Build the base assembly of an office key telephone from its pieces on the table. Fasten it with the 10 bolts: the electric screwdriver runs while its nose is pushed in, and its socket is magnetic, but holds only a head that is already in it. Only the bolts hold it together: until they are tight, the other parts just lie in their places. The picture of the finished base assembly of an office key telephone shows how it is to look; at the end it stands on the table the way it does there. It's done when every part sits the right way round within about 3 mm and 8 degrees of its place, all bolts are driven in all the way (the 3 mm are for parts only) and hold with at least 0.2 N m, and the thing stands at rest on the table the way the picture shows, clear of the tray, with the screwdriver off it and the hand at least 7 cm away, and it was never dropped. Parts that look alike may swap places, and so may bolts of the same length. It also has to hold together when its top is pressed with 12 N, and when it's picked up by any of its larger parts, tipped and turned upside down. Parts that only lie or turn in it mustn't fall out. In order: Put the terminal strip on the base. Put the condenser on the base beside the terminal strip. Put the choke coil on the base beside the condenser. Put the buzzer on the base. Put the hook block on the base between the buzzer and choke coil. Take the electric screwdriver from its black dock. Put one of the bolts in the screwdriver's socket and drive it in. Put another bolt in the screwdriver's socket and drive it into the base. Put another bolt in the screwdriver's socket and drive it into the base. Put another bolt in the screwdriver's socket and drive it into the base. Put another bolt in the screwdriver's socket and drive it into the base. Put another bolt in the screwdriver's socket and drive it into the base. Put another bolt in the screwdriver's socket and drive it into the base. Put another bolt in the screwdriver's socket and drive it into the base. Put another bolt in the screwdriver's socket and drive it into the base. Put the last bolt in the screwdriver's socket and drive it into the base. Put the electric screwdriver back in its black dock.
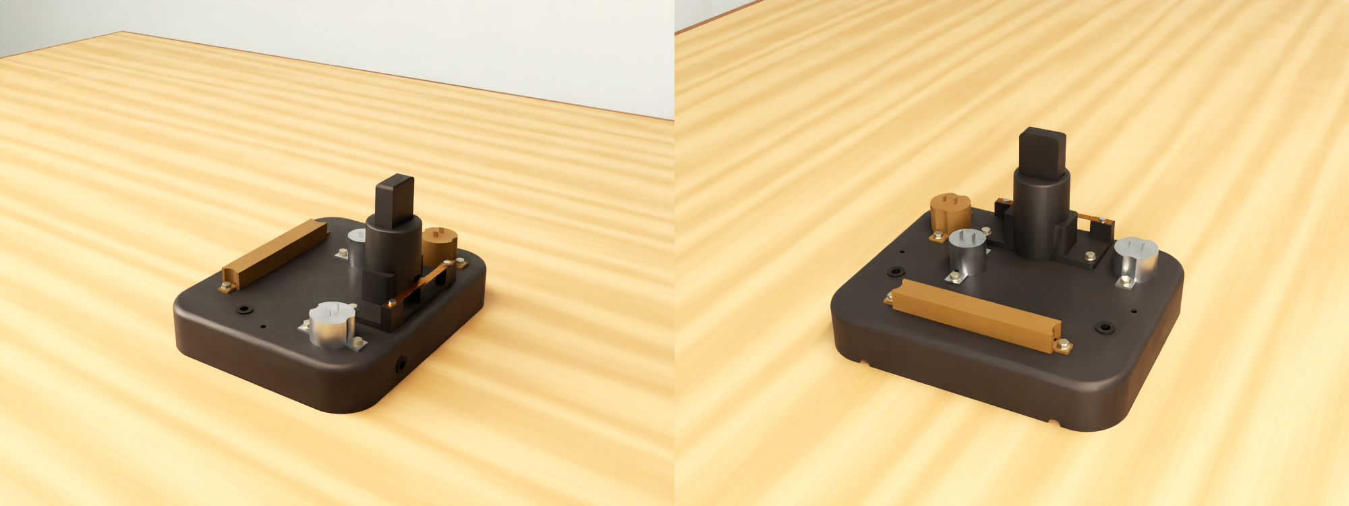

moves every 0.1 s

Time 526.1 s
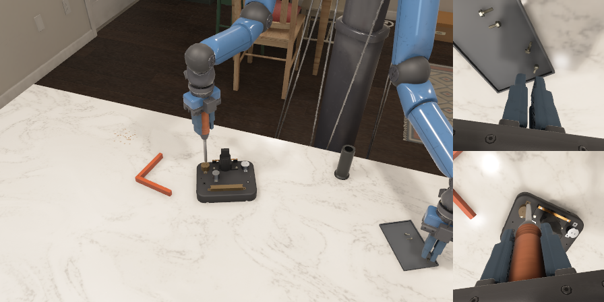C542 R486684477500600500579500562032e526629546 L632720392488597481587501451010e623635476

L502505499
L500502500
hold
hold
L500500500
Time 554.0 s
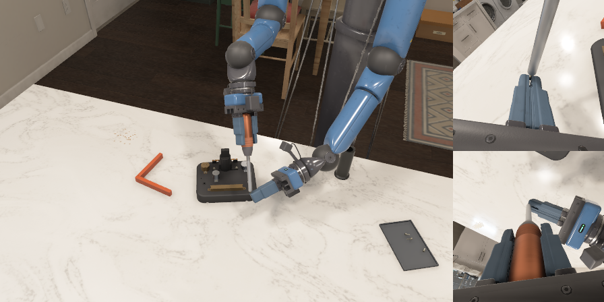C542 R516674449507580440580531551032e539636559 L520703427412526461483560578001e614639497

hold
hold
hold
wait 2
R501500500500504496500
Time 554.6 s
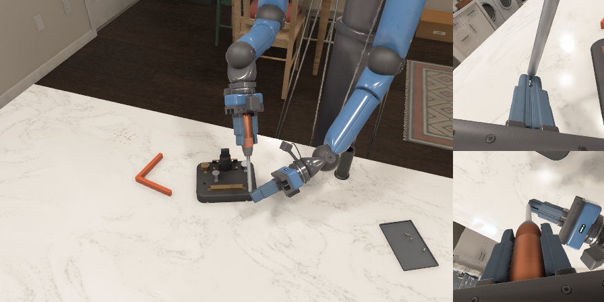C542 R516674449507580440581531550032e539636559 L520703427412526461483560578001e614639497

R501501500501511491500
R501502500502515488500
R501501500502516487500
R501501500502516487500
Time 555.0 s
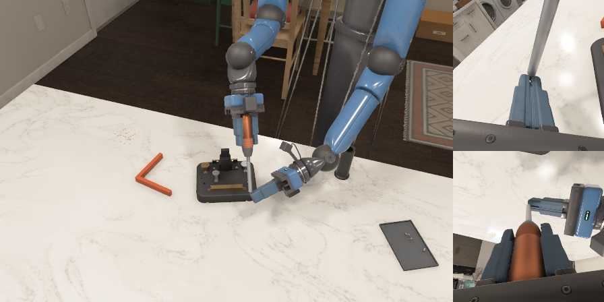C542 R516675449507580440594515531032e539636559 L520704427412526460483560578001e614639497

R501501500502516487500
R501501500502516487500
R501500500502516487500
R502500500502516488500
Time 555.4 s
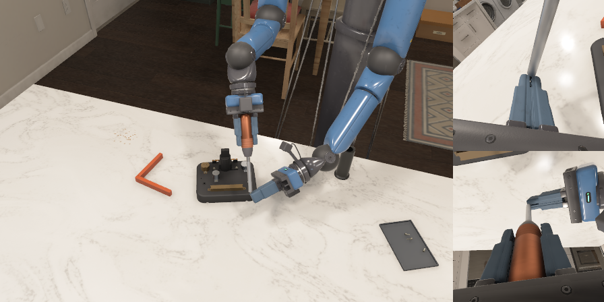C542 R516675449507580440600498510032e539636559 L520704427412526460483560578001e614639497

R502500500502516488500
R501500500501516487500
R501500500501516487500
R501500499502516487500
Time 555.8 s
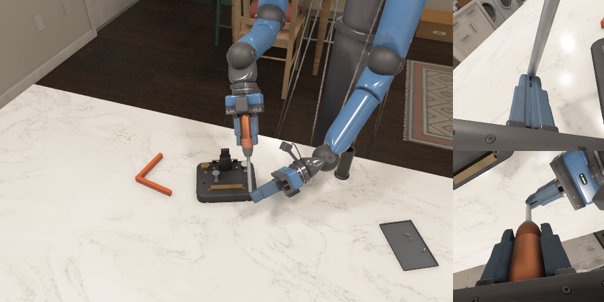C542 R517675449507580440597480485032e539636560 L520704427412526460483560578001e614639497

R500500499502516487500
R500501499501516487500
R500501499501516487500
R501501499501512490500
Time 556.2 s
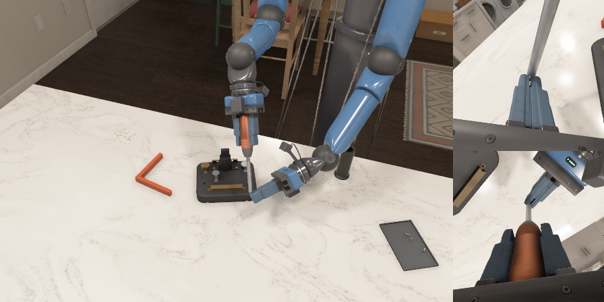C542 R517675449508580440583462459032e539636559 L520704427412526460483560578001e614639497

hold
hold
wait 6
L500499501500501501514
L500499501500501501509
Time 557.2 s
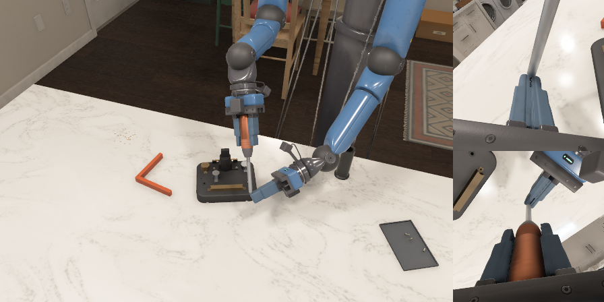C542 R517675449508580440581460457032e539636559 L520704427412526461483560578001e614639496

hold
hold
R499499500
hold
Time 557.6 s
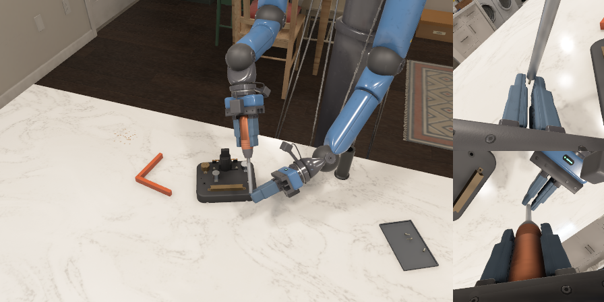C542 R517676449508580440581460458032e539636559 L520703427411525461483560578010e614639496

hold
hold
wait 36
R500497502 L501501499
R500495505501500500500 L506503498501500499500
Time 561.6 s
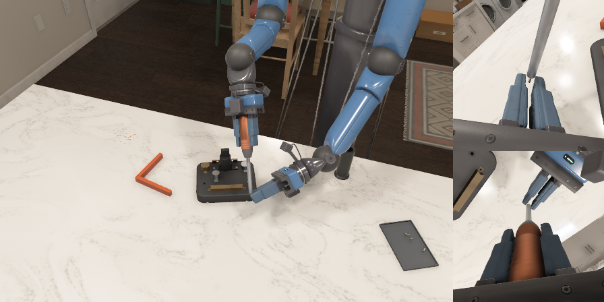C542 R517675449508580440581460458032e539636559 L520704427411525461483560578010e614639496

R501494508504500501500 L513505496504499497500
R501496513508500501500 L521506495507499496500
R501499517513500502500 L528507493511498494500
R501502520517500503500 L535508493514497492500
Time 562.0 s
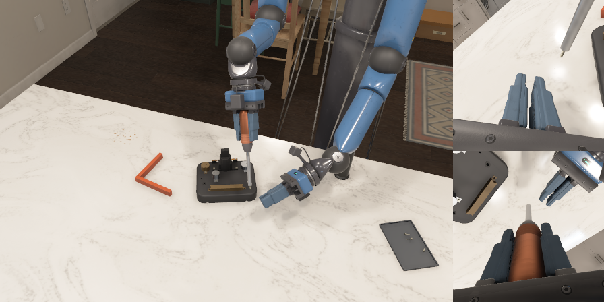C542 R517674455507587450582467453032e539636558 L528707425414535463485552584010e617639499

R502504521520500503500 L539507492515496490500
R502507522523500503500 L542508492516495489500
R502509522523500503500 L544507491518494488500
R502510522522500503500 L547507491519493487500
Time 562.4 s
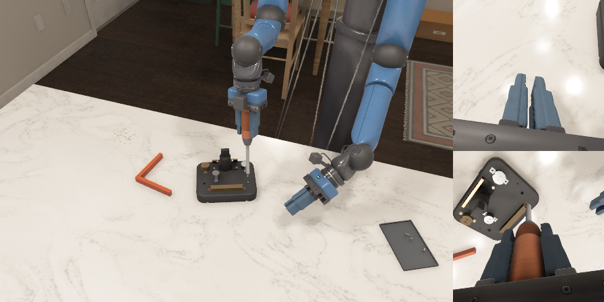C542 R518677464503598481583487446032e538633551 L547710421424557468486533593010e619639504

R501510518517500502500 L549506489518492486500
R501510512511500502500 L549506489518491486500
R501510507506500501500 L549505489517490486500
R500507502 L550504490517490485500
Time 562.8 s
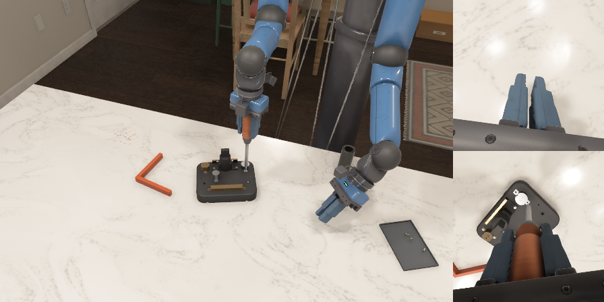C542 R518682470500600499583500444032e538632547 L568712416442578477477511597010e618639503

R499503500 L550503490516490485500
R500500500500500500500 L549504490515490485500
L549505490514489484500
L550505491514488483500
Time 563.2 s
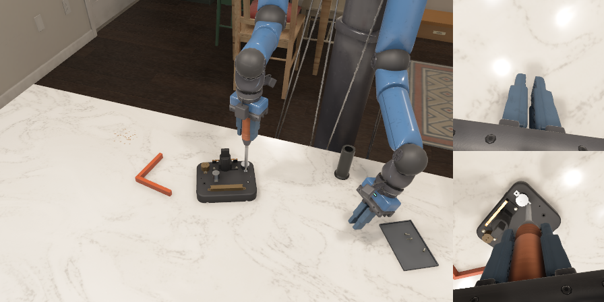C542 R518683470500600500583500444032e538632547 L590714412464593489462496592010e617639495

L550505490513488483500
L550505488512489483500
L550504488512488483500
L550503489511488482500
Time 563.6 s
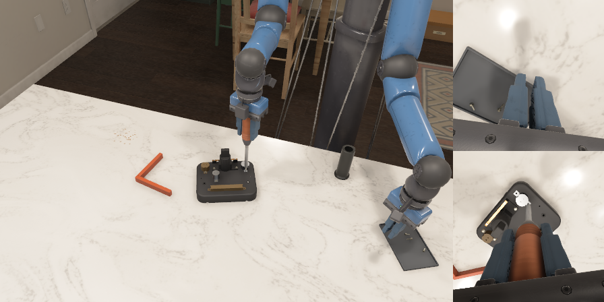C542 R518683470500600500583500444032e538632547 L613716407490599503443492582010e618637482

L548504490509489482500
L545506492508490484500
L535508493506492487500
L524508494503495491500
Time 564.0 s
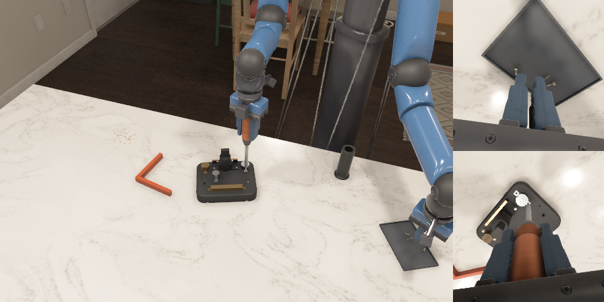C542 R518683470500600500583500444032e538632547 L632719403512598515430498571010e620633469

L512507497501498495500
L504506499
L500504500
L500501500500500500500
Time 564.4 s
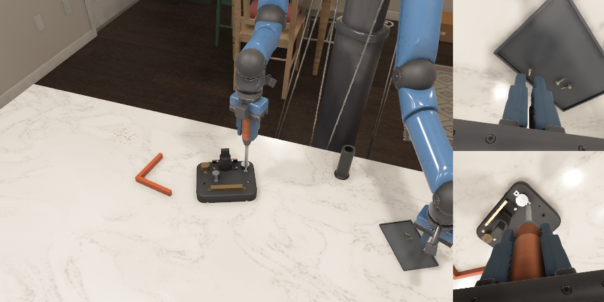C542 R518683470500600500583500444032e538632547 L636722402516597516428500570010e621632465

hold
hold
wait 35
L500500501
R500500501 L500502501500499500500
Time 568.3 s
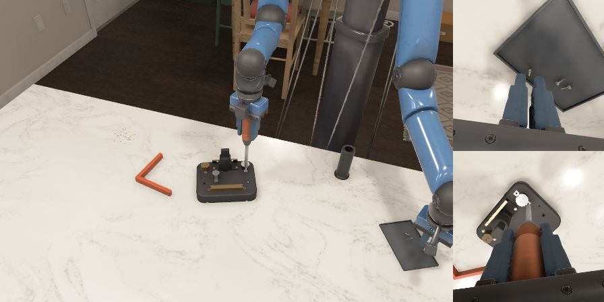C542 R518683470500600500583500444032e538632547 L636722402516597516428500570010e621632465

R500502502 L501504501500498500500
R500502501 L501505501500496500500
R500502500 L500505501500496500500
L500505500500497500500
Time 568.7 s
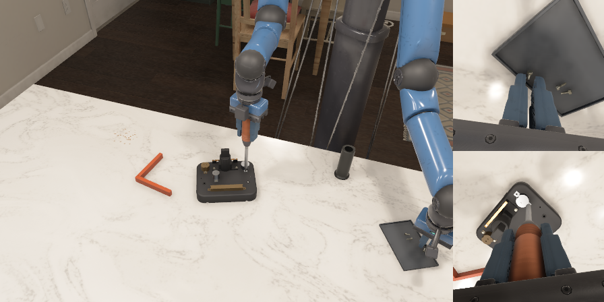C542 R518685470500600500583500444032e538632547 L636724403515597517425500566010e621631464

R500501500 L501505500
R501501500 L501504501
L500502501500500500497
R501499501
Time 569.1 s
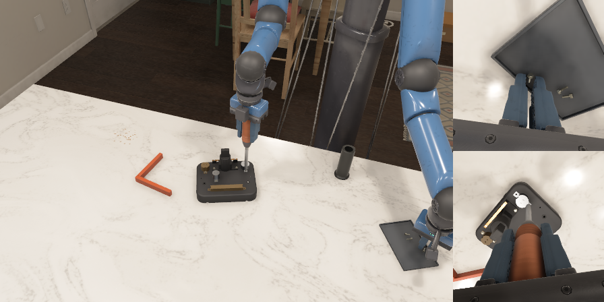C542 R518686470500600500583500444032e538632547 L636726403515597517424500565010e621631463

R500499501
R499499501 L497500500
R498499501 L495500500
R498499499 L494500500500500500497
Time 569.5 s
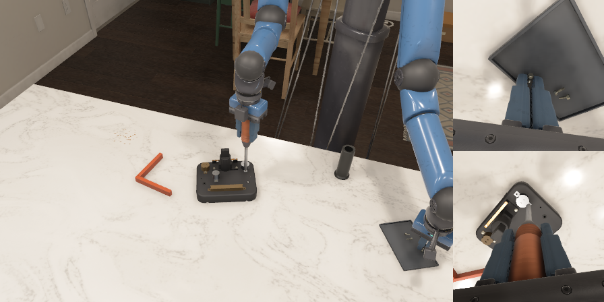C542 R517686470500600499583499444032e538632548 L635726402515597517424500565006e621631463

R499499498 L495500500500500500504
R501499498 L497500500
R502499499
R501499500 L500499501
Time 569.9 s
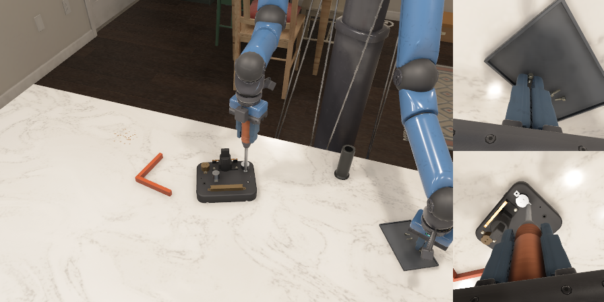C542 R518686469500600500583500444032e537631547 L633726402515597517424500565006e620631463

R500499501 L500498501
L502498502499500501500
L503499504498500501500
L503500504498500501500
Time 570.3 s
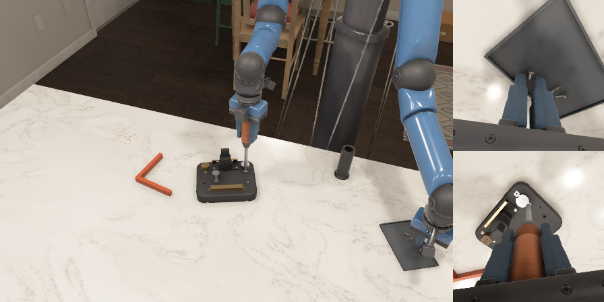C542 R518686470500600500583500444032e538632547 L634725403514598516424500565010e620632465

L502501503499500501500
L501503502500500501500
L500503500
L500502499
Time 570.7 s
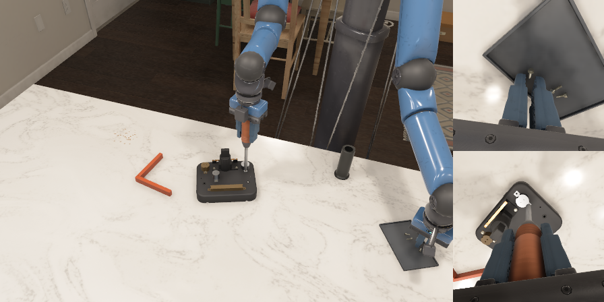C542 R518686470500600500583500444032e538632547 L635726404513598515424500565010e621632466

L500502499
hold
hold
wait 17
L500500499
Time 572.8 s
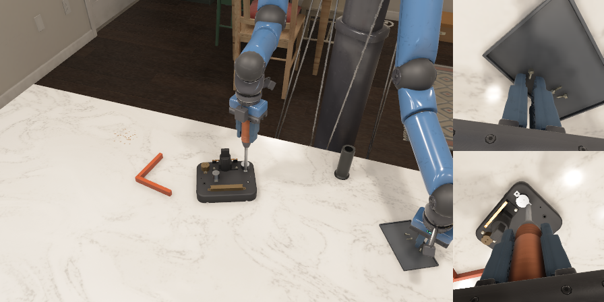C542 R518686470500600500583500444032e538632547 L635726404513598515424500565010e621632466

L500498499
L500498499
L501498500
L501499500
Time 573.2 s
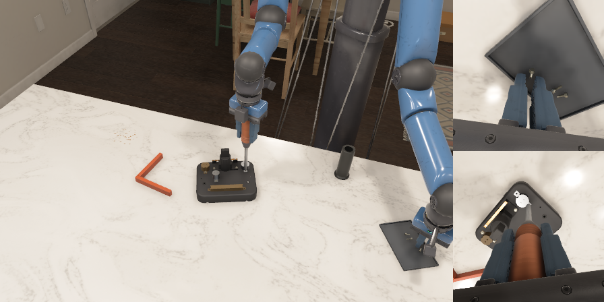C542 R518686470500600500583500444032e538632547 L635726404513598515424500565010e621632466

L500500500
L500501500
L500502500
L500502499
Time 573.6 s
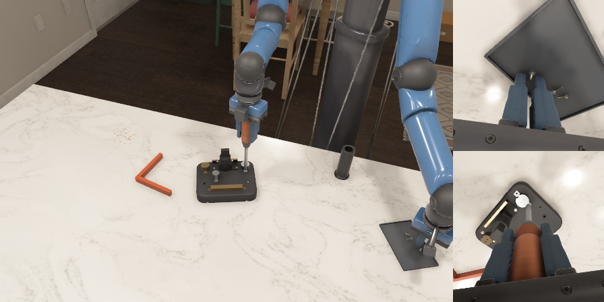C542 R518686470500600500583500444032e538632547 L635726404513598515424500565010e621632465

L501502499
hold
L500502500
hold
hold
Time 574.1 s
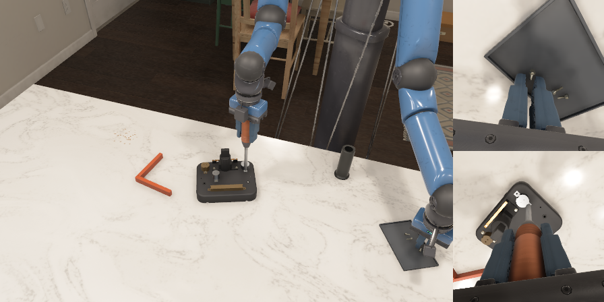C542 R517686470500600500583500444032e538632547 L635726404513598515424500565010e621632465

hold
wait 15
L501502500500500501490
R500501499
R500504499
